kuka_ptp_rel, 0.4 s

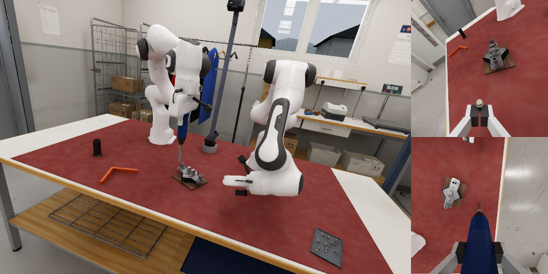R joints -6 21 50 96 -17 71 -42, 569 18 355, 0 0 -100, 100 -1 0, 34. L joints -1 27 -3 124 66 79 -1, 536 226 126, -20 -90 -39, -82 37 -43, 3. Camera 1262 304 576, -90 -25 -35, -31 94 13

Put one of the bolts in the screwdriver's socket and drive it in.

R: PTP_REL {A1 7.25, A2 2.01, A3 0.45, A4 -0.83, A5 -1.78, A6 -0.24, A7 7.68}
R: GRIP(24.2)
L: PTP_REL {A1 2.15, A2 3.60, A3 4.87, A4 0.22, A5 9.77, A6 3.49, A7 20.61}
L: GRIP(0.3)
